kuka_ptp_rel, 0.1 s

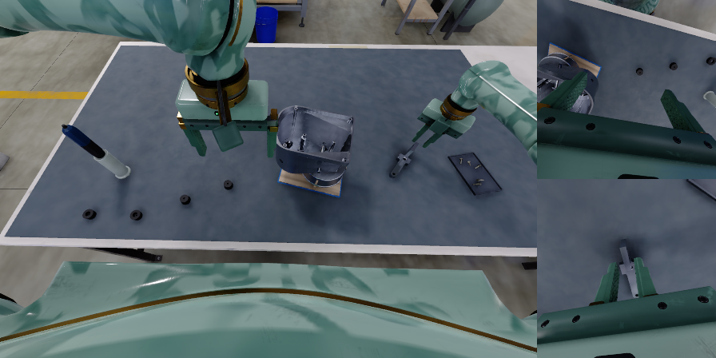R joints 65 48 -62 53 100 -96 71, 548 -475 839, 0 0 -100, -65 -76 0, 24. L joints 107 26 -90 123 135 -108 132, 343 63 1061, 0 0 -100, 0 100 0, 110. Torso joints 338. Base. Head 1 62. Camera 130 1 1354, 46 1 -89, 2 -100 0

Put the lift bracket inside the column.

R: PTP_REL {A1 -0.05, A2 -0.18, A3 0.01, A4 -0.35, A5 -0.13, A6 0.20, A7 -0.25}
